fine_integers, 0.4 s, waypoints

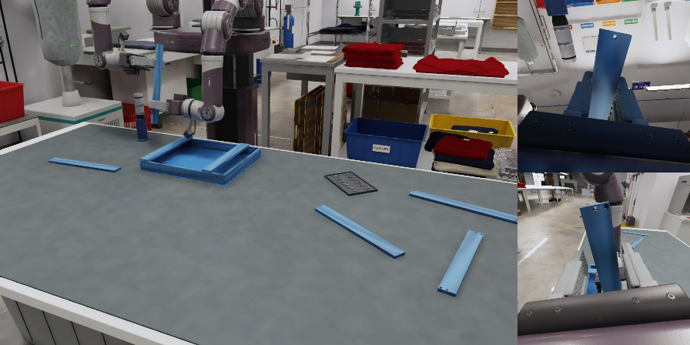R 379 -14 307, 1 100 0, 97 0 26, 50. L 417 1 171, 0 -100 1, 96 0 26, 32. Base. Camera 1643 933 532, -85 -37 -38, -40 92 0
37852,-1371,30698,-10807,-14016,-14017,4966,41677,73,17117,13166,10022,-10174,3168,0,0,0

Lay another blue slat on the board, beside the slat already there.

38660,-3953,30370,-10994,-14334,-14371,4966,41743,834,16832,13021,10601,-9376,2198,-4,-6,1
